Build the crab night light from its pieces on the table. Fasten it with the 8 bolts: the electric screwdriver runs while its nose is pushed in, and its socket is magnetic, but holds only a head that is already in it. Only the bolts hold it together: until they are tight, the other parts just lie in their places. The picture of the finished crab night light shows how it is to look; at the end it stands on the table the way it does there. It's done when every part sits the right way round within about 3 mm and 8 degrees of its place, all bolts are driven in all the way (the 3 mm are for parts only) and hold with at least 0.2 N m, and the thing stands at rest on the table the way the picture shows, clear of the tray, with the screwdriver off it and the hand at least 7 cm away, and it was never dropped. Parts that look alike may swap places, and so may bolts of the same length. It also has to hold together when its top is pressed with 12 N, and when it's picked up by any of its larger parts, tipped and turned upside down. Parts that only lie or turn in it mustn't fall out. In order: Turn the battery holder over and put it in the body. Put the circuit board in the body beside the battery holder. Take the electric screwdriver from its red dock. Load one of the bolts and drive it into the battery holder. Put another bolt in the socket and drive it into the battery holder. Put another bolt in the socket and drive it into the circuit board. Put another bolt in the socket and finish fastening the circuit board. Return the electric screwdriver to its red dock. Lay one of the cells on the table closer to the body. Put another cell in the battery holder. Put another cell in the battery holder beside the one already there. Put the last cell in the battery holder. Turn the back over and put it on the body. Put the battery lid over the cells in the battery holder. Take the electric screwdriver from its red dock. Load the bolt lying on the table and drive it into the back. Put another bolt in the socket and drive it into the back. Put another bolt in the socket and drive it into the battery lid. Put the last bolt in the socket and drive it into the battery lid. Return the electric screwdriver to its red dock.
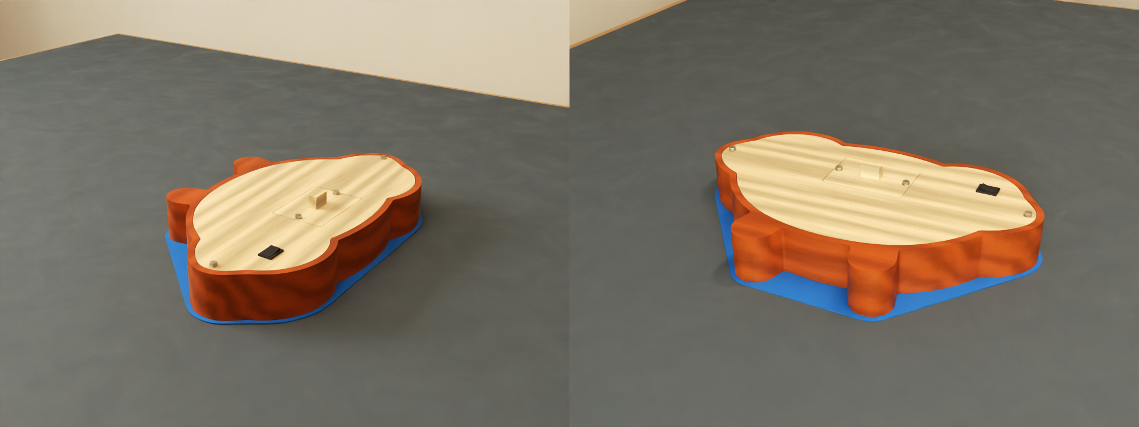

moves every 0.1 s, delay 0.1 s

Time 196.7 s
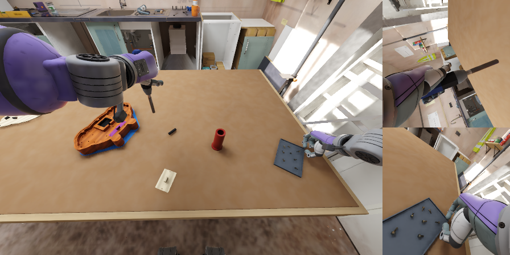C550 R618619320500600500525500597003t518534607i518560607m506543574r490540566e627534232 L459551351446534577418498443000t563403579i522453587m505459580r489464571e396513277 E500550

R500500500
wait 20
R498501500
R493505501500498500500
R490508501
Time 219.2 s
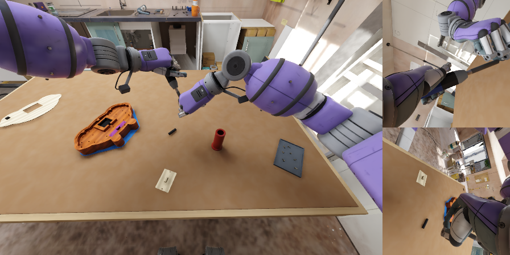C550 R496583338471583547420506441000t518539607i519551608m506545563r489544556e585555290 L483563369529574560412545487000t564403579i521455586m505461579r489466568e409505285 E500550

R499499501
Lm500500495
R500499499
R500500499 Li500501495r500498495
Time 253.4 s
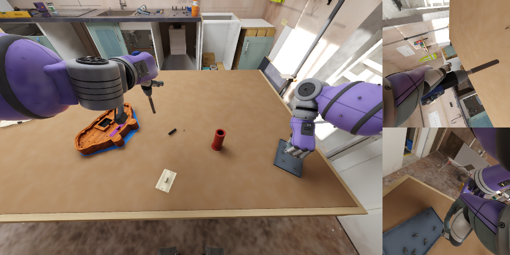C550 R592608311500600501482501402000t518540607i519552609m507545563r490543557e613545268 L459551351446533578418500443000t564404579i521457585m505462578r489468566e395517277 E500550

R459492481503507505500
R458493480502506505500
R458493481502506505500
R458493482503506505500e502498497
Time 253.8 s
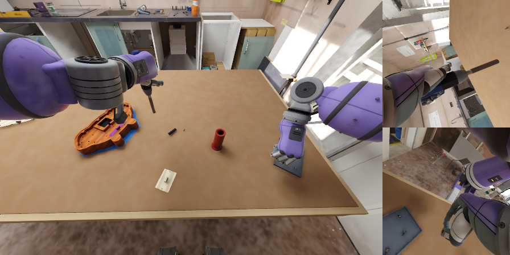C550 R572603302494600506473504404000t518540607i519552609m507545563r490543556e615545264 L459551351446533578418500443000t564404579i521457585m505462578r489468566e395517277 E500550

R459493482503506505500
R458493481503507505500
R457492481503507505500
R458491481502506505500
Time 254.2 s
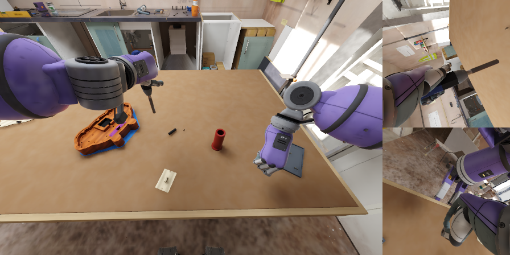C550 R554600295489599512464507407000t518540607i519552608m507545563r490543556e616545263 L459551351446533578418500443000t564404579i521457585m505462578r489468566e395517277 E500550

R458491480502506505500 L502498502498502498500
R458492481503506505500 L504497505496504495500
R459493481503506506500 L506496509495506492500
R460493486503506506500 L508495511494508490500
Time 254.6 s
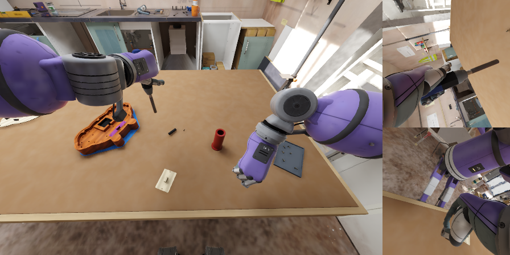C550 R536596286484597517455508411000t518540607i519552608m507545563r490543556e614547266 L460550352450537578416501446000t564404579i521457585m505462578r489468566e395516276 E500550

R464492498504507505500 L509495512493509489500
R469492511504508506500 L510494512492510488500
R473491525504508506500 L510494513492511488500
R476491534504508506500 L509495513492511488500
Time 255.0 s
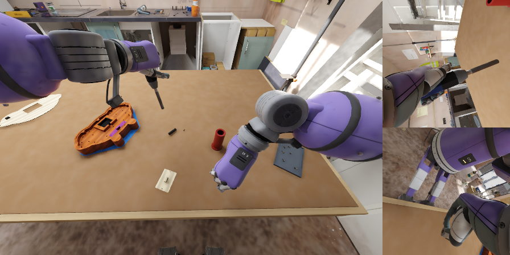C550 R520592285479595524446509417000t518540607i519552608m507545563r490543556e609550272 L464549357466551579411509456000t564404579i521457585m505462578r489468566e393516274 E500550

R475491538504508506500 L509497513492511488500
R476491538504509506500e484500516 L510500513493510488500
R476490537505509506500 L511505513493510488500
R478491535505508506500 L511509513493510489500e509489507
